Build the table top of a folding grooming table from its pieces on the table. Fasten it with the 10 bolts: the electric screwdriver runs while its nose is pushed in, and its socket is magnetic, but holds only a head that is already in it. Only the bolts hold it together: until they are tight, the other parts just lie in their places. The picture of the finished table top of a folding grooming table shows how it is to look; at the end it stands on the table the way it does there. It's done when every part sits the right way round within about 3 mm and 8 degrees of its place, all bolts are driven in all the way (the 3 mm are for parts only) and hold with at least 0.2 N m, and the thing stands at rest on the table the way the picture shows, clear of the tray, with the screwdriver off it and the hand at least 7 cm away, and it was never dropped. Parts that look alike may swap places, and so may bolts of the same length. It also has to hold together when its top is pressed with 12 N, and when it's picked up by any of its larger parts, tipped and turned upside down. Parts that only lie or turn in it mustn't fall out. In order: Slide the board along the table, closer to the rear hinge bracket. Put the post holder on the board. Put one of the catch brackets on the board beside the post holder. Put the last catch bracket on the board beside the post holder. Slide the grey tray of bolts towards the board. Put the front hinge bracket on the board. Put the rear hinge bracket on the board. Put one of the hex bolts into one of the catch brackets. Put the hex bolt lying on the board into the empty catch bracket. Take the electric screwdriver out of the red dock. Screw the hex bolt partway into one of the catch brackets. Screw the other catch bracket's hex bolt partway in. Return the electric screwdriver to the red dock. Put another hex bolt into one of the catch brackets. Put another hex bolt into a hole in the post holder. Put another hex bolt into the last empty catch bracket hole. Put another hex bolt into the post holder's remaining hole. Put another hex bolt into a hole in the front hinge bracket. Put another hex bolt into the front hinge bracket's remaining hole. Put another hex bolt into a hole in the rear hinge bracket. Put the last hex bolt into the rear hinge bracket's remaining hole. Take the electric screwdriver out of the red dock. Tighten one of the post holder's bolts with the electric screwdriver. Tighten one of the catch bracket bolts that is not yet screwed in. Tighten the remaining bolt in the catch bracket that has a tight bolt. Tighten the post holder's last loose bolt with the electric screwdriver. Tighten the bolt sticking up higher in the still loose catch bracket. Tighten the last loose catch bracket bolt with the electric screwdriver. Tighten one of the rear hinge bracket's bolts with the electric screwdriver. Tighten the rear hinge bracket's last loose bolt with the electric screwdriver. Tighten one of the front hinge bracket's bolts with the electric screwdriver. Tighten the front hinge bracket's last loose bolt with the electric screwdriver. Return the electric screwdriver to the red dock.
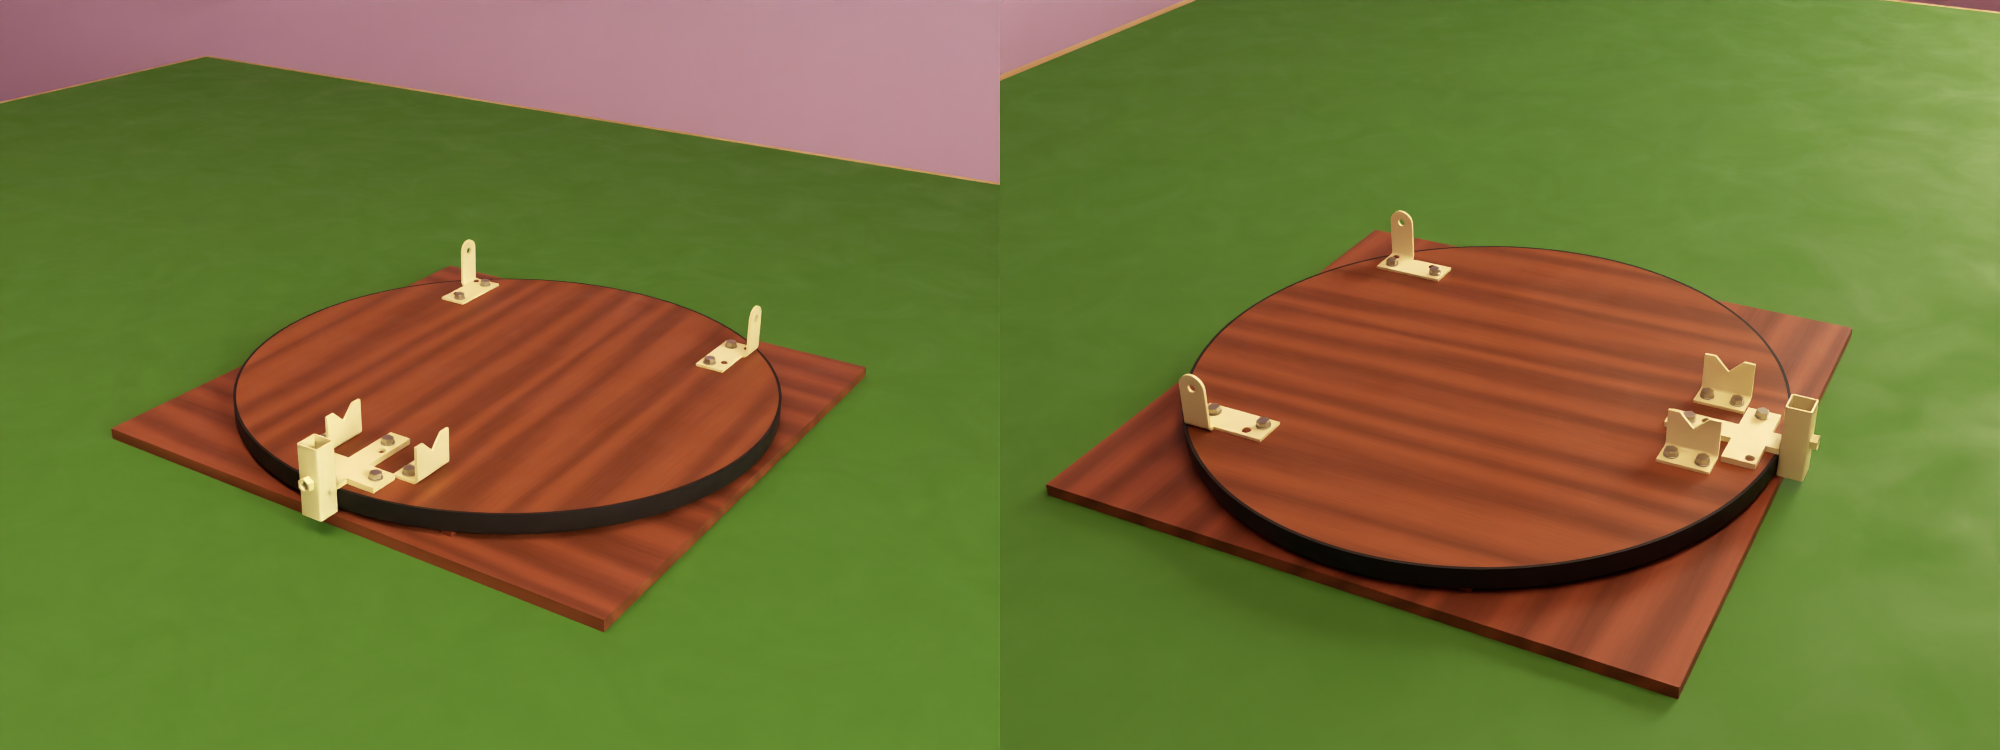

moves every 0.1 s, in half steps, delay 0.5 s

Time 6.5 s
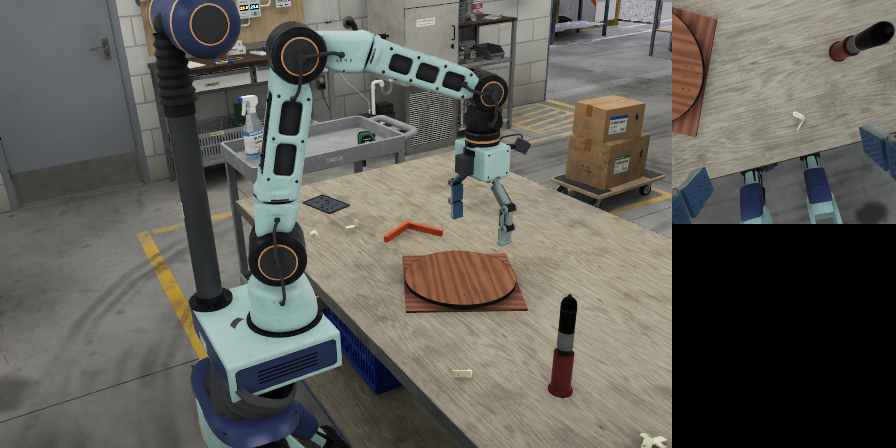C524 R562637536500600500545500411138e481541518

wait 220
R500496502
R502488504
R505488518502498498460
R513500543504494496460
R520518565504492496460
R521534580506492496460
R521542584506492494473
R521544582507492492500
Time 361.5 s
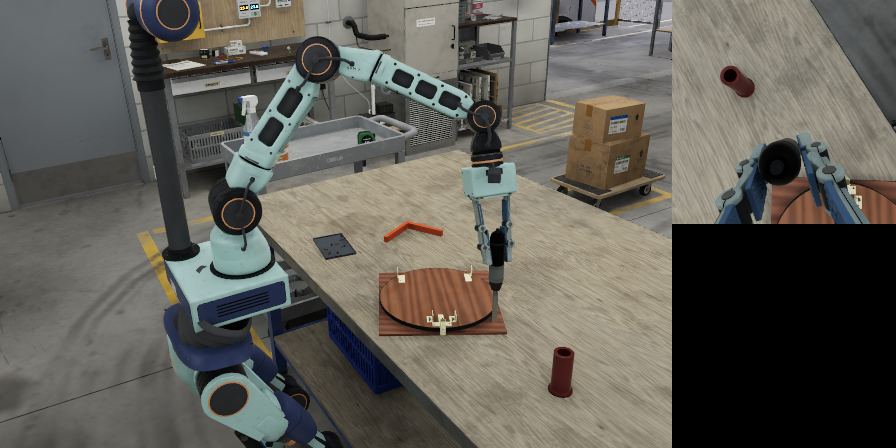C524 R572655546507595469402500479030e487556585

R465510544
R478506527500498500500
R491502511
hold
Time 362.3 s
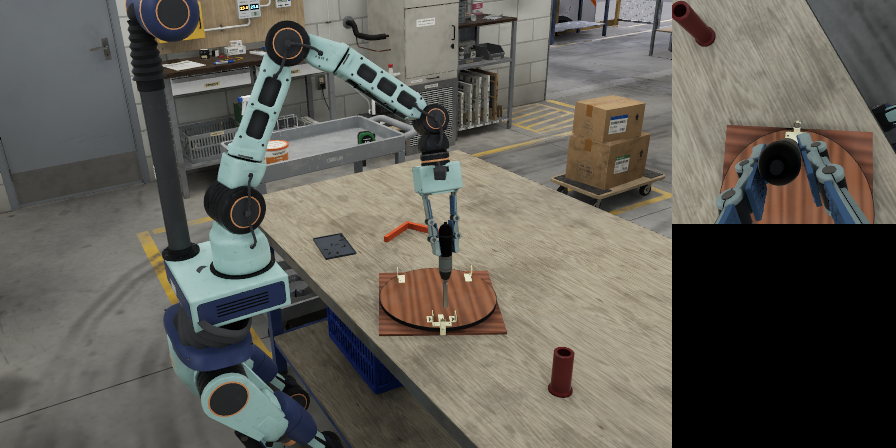C524 R551662573508595469403500475030e471548592

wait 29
R502500498
R511506493
R519514487
R523516485
R521514485
R512506493
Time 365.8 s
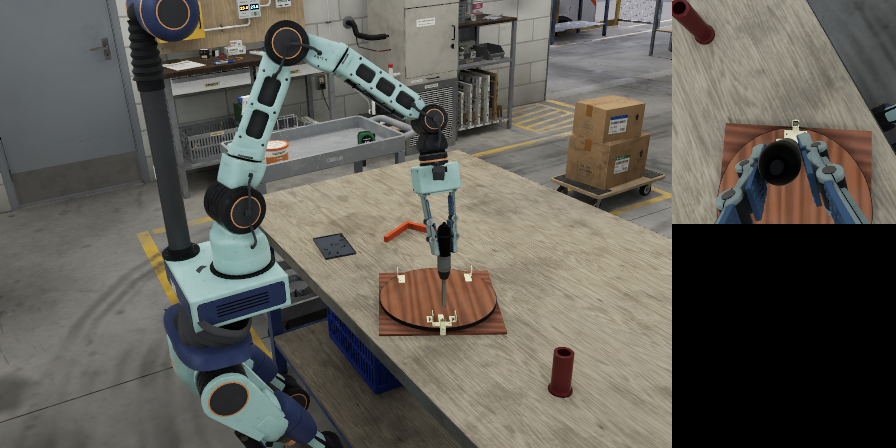C524 R551662573508595469403500475030e471548592

R504502498500500500500
hold
hold
hold
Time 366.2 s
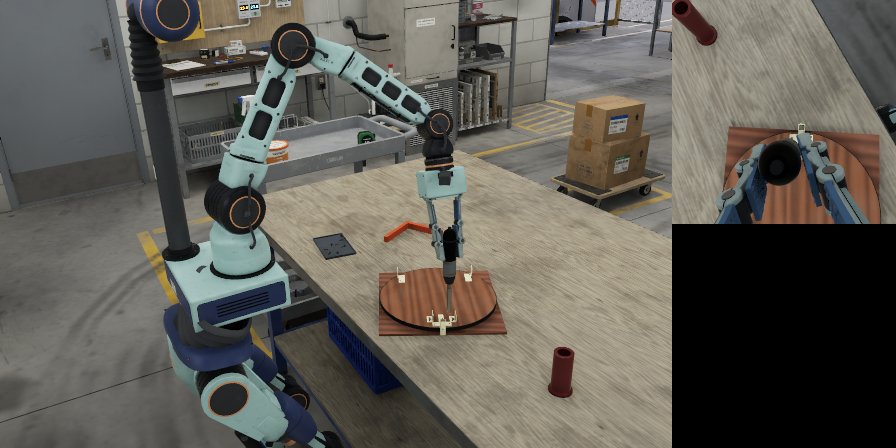C524 R554665571507595469403499475030e475550593

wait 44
R502498500
R506498502
R514498505
R521500509
R521504509
R512512505
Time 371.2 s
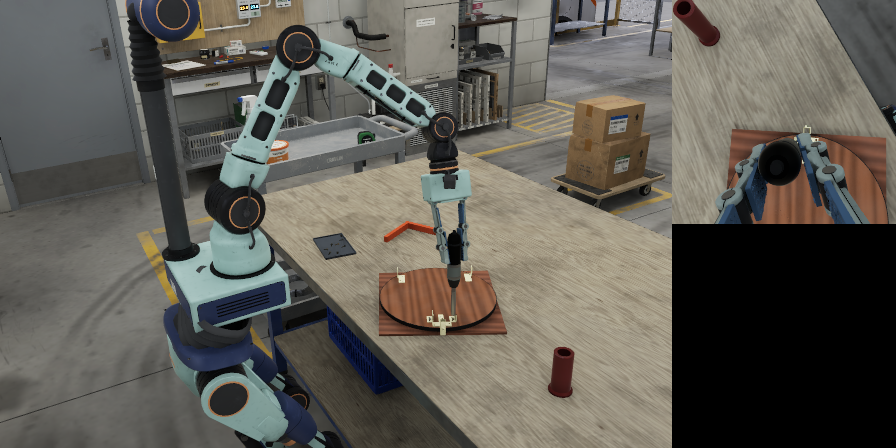C524 R556666570507595469403499475030e477551593

R500514500
R494510500
R494502500
R496498500
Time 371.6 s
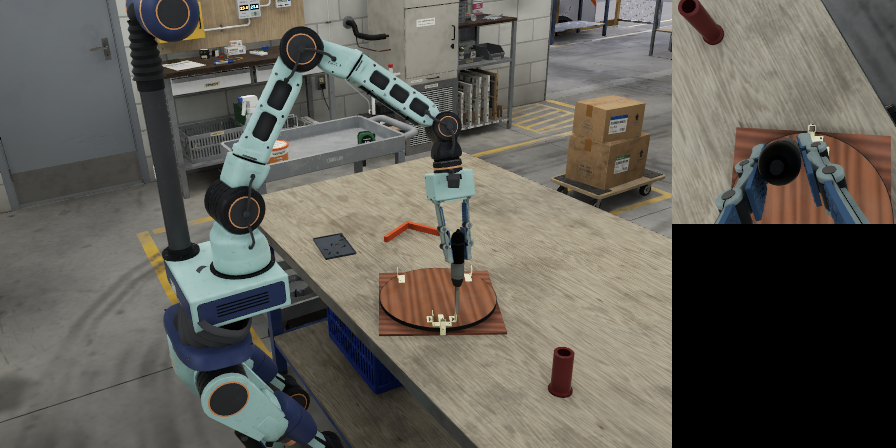C524 R559666571507595469403499475030e479553594

hold
R498498502
R500496502
R502492500
